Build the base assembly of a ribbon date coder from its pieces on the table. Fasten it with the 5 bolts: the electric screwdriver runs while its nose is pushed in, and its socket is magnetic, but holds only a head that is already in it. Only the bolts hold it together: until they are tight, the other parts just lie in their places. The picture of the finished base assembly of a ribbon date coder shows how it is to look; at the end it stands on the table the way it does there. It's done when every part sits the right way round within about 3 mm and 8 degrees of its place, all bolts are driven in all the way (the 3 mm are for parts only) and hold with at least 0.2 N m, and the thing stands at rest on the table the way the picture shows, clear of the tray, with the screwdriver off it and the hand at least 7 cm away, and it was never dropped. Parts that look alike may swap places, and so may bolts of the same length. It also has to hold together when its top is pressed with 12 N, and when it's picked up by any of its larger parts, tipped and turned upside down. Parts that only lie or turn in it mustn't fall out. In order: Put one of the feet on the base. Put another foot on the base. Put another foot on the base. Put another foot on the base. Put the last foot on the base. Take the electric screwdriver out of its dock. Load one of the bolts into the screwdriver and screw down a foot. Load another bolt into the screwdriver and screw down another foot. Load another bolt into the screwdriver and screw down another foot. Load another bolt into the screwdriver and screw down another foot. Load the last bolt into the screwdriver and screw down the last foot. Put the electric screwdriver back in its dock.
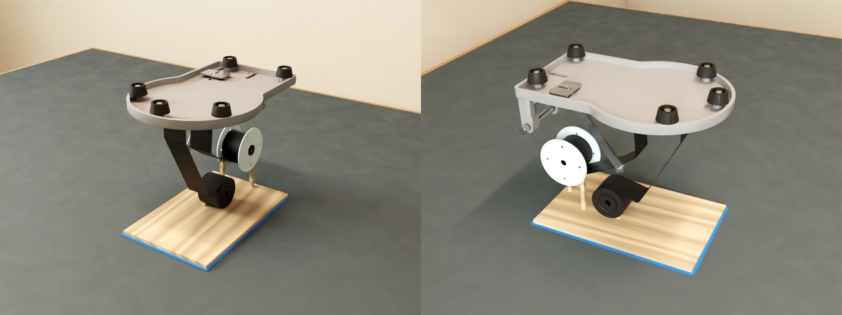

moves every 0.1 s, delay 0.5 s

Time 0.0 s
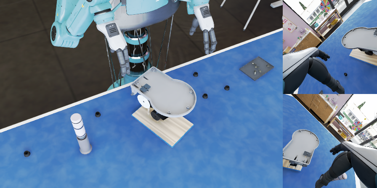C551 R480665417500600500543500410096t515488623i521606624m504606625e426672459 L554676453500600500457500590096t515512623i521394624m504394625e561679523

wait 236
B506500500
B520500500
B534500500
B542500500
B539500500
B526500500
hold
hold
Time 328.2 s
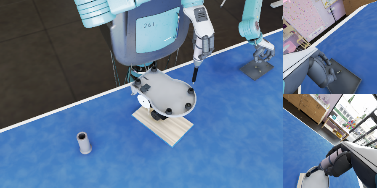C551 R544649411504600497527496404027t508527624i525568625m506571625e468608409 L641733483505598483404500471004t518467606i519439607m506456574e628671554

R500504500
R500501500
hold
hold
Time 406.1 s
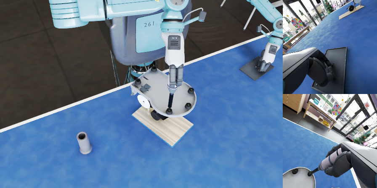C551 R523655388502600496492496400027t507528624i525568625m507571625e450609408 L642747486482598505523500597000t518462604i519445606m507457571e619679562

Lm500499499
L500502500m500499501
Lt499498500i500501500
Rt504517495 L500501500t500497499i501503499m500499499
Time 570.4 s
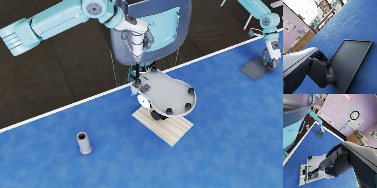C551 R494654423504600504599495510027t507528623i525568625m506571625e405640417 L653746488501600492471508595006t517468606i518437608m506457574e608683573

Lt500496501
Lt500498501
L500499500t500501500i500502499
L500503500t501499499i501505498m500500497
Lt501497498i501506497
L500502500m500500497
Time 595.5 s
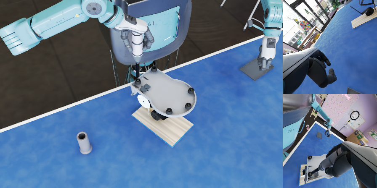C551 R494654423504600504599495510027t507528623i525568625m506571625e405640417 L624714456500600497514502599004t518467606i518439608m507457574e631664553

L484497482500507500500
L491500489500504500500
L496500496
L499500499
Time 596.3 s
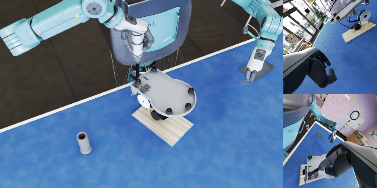C551 R494654423504600504599495510027t507528623i525568625m506571625e405640417 L604708434500600501541499591004t518467606i518439608m507457574e628682522

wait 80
L499497501500498500500
L497493503500495500500
L494491505499491500500
L490493507500487500500
L488496509500484500500
L487498509500482500500
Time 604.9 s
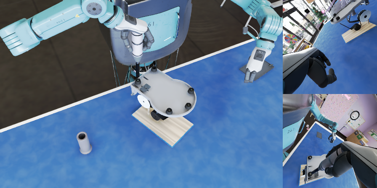C551 R494654423504600504599495510027t507528623i525568625m506571625e405640417 L603708434500600501541500591004t518467606i518439608m507457574e628682522

L486498509500482500500
L485499509500482500500
L485500509500481500500
L485502509500481500500
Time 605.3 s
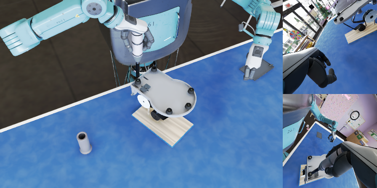C551 R494654423504600504599495510027t507528623i525568625m506571625e405640417 L602705436500600500532500595004t518467606i518439608m507457574e628682524

L485503509501482500500
L485503508501482500500
L486503508500482500500
L488504507500484500500
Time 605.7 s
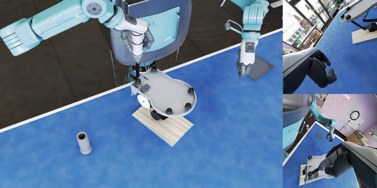C551 R494654423504600504599495510027t507528623i525568625m506571625e405640417 L596704439500600500507500600004t518467606i518439608m507457574e627684524

L491504505500489500500
L495502502501495500500
hold
L500500500500500500500
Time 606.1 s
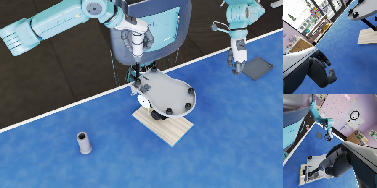C551 R494654423504600504599495510027t507528623i525568625m506571625e405640417 L590705443500600500480500598004t518467606i518439608m507457574e623689520

hold
hold
hold
hold
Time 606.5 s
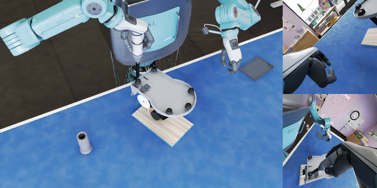C551 R494654423504600504599495510027t507528623i525568625m506571625e405640417 L586707446500600500460500592004t518467606i518439608m507457574e619693516

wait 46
Rm500491497
hold
hold
hold
hold
hold
hold
hold
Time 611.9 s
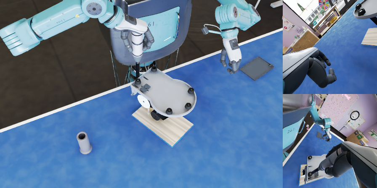C551 R494654423504600504599495510027t507528623i525568625m506571625e405640417 L586707446500600500460500592004t518467606i518439608m507457574e619693516

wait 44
L502497498
L507490493
Rt504516496 L517484490
L530482491
L541485497499499499500t500501500
L548492506498498499500
L550500514i500499500
L550506520498499499500
L549510523498499499500
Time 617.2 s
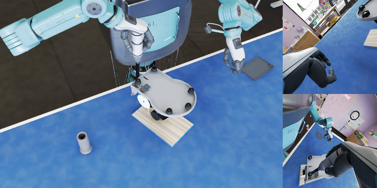C551 R494654423504600504599495510027t507528623i525568625m506571625e405640417 L589703443500600500460500592004t518467606i518439608m507457574e620691514

L546513524498499499500
L544515525498498499500e498475548
L542518526
L540520527499499499500t500501500
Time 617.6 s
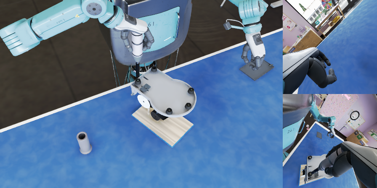C551 R494654423504600504599495510027t507528623i525568625m506571625e405640417 L608699445500600499459501591005t518468606i518439608m507457574e627684526

L540522529498499499500
L538524532499498499500
L535525534499498498500
L531526535
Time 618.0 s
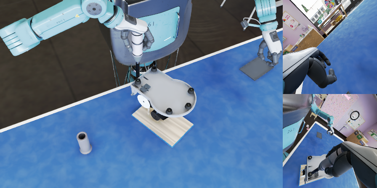C551 R494654423504600504599495510027t507528623i525568625m506571625e405640417 L628704454501600496457504590006t518468606i518438608m507457574e629673549

L528528537499499499500
L522529536
L513528533500499499500
L505524527500499499500
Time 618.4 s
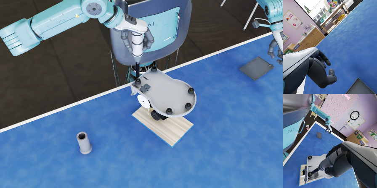C551 R494654423504600504599495510027t507528623i525568625m506571625e405640417 L645713466502600494456507589006t518469606i518438608m507457574e622674563

L500519519
L498512511
hold
Rt503517495 L499501501
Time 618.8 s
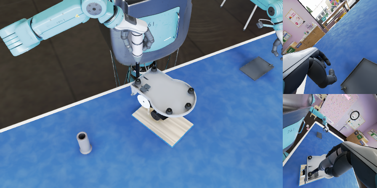C551 R494654423504600504599495510027t507528623i525568625m506571625e405640417 L657725481503600492455509589006t518469606i518438608m507457574e613679571

hold
hold
hold
hold
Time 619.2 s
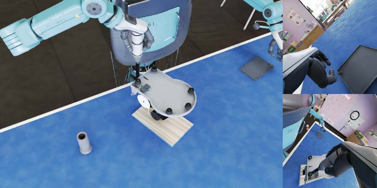C551 R494654423504600504599495510027t507528623i525568625m506571625e405640417 L659733489504600492454509588006t518469606i518438608m507457574e607682575

hold
hold
hold
hold
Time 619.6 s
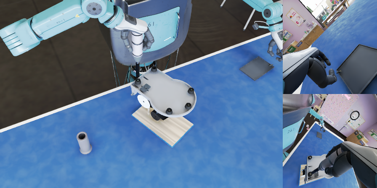C551 R494654423504600504599495510027t507528623i525568625m506571625e405640417 L658733489504600492454509588006t518469606i518438608m507457574e607682576

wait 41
L500501500
L499507500
L498513499
L497517498
L497518498
L498517498
L499515499
L500512500
L500508500
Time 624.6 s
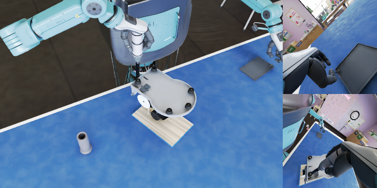C551 R494654423504600504599495510027t507528623i525568625m506571625e405640417 L658736489504600492454509588006t518469606i518438608m507457574e606683575

L500504500
hold
hold
hold
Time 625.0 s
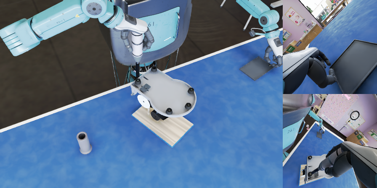C551 R494654423504600504599495510027t507528623i525568625m506571625e405640417 L657743488504600492454509588006t518469606i518438608m507457574e606685574

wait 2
L500502500
L500504500
L500505500
L500507500
L500500500i499499500
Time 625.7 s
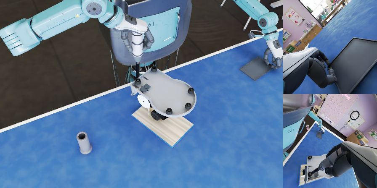C551 R494654423504600504599495510027t507528623i525568625m506571625e405640417 L657745488504600492454509588006t518469606i518438608m507457574e605686573

hold
hold
hold
hold
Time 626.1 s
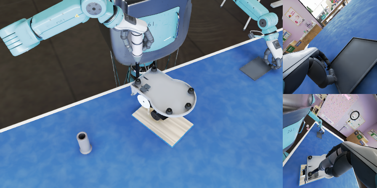C551 R494654423504600504599495510027t507528623i525568625m506571625e405640417 L657746488505600492454509588006t518469606i518438607m507457574e605686573

Lt500499500
Li500501500
L500501501t500495500i501505500
hold
L500498500t500499500i500501500
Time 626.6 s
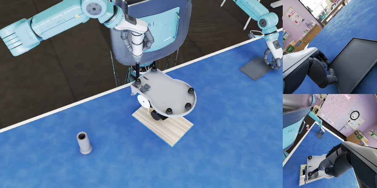C551 R494654423504600504599495510027t507528623i525568625m506571625e405640417 L657746488504600492454509588007t518469606i518437608m507457574e605686573

L500502500t500498499i500502499m500500499
Lt500496498i500503498m500500497
L500499500t501495498i501504498
Lt501495498i501504498m500500497
Lm500500497
Lt500496498i500503499m500500497
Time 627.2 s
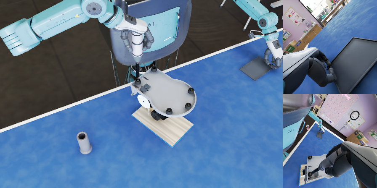C551 R494654423504600504599495510027t507528623i525568625m506571625e405640417 L657746488504600492454509588001t518465606i519441608m507457574e605686573

Lm500500497
Li501504499m500500497
L500501500m500500497
L499502500t500497499m500500497
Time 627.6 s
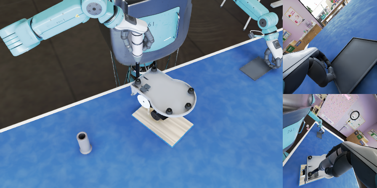C551 R494654423504600504599495510027t507528623i525568625m506571625e405640417 L657746488504600492454509588000t518463605i519443606m507456571e605686573

Rt503516496 L499502500t500496499
L500502500i500505498m500499498
L500503501t501495498
Lm500499499
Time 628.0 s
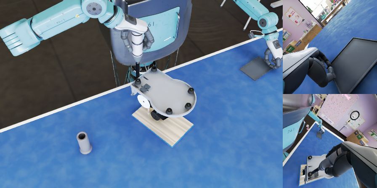C551 R494654423504600504599495510027t507528623i525568625m506571625e405640417 L657746488504600492454509588000t518462605i519443607m507456567e605686573

hold
hold
L500502500
hold
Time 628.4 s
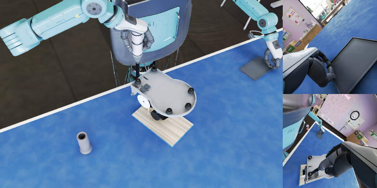C551 R494654423504600504599495510027t507528623i525568625m506571625e405640417 L657746488504600492454509588000t518462606i519444607m507456564e605686573

hold
hold
hold
hold
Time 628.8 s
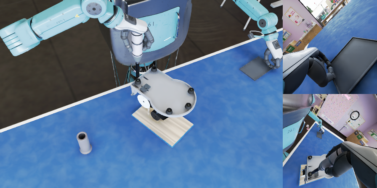C551 R494654423504600504599495510027t507528623i525568625m506571625e405640417 L657746488504600492454509588000t518462606i519444607m507455563e605686573

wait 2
L500498501
L500494501t501497499i501504498
L500491500t500497499
L500492500i501503498
L500495501
hold
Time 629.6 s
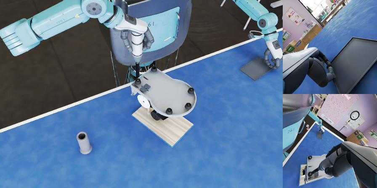C551 R494654423504600504599495510027t507528623i525568625m506571625e405640417 L657746488504600492454509588000t518462606i519444607m507455563e605686573

hold
Lm500500501
hold
hold
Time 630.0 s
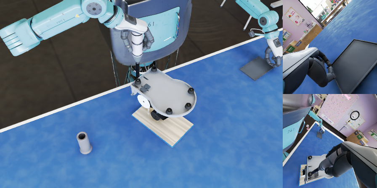C551 R494654423504600504599495510027t507528623i525568625m506571625e405640417 L657743489504600492454509588000t518462606i519444607m507455563e605685574

hold
Lt501497499
hold
hold
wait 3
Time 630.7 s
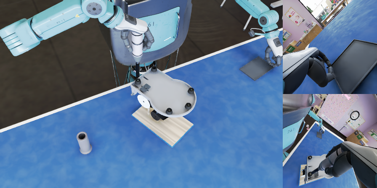C551 R494654423504600504599495510027t507528623i525568625m506571625e405640417 L657743489504600492454509588000t518462606i519444607m507455564e605685574

Ri499494499
hold
hold
hold
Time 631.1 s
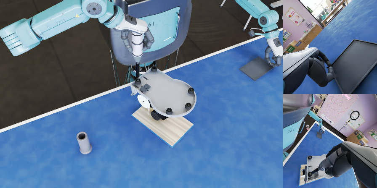C551 R494654423504600504599495510027t507528623i525568625m506571625e405640417 L657743489504600492454509588000t518462606i519444607m507455564e605685574

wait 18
Li500502499
hold
hold
hold
hold
hold
hold
hold
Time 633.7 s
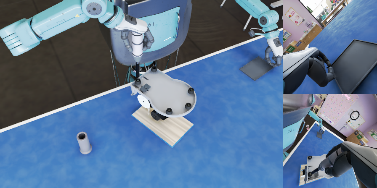C551 R494654423504600504599495510027t507528623i525568625m506571625e405640417 L657743489504600492454509588000t518462606i519444607m507455564e605685574

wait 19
L498498500500501500500
L494496500501504501500
Ri499493498 L488495501503508501500
L482497501505513502500
L480500501505514502500
Rt504517495 L481503501504513502500
L486506502503510502500
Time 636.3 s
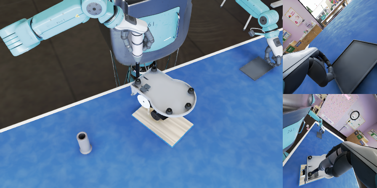C551 R494654423504600504599495510027t507528623i525568625m506571625e405640417 L656743489504600492455509589000t518462606i519444607m507455564e605685574

L492509501502505501500
L497509500
hold
hold
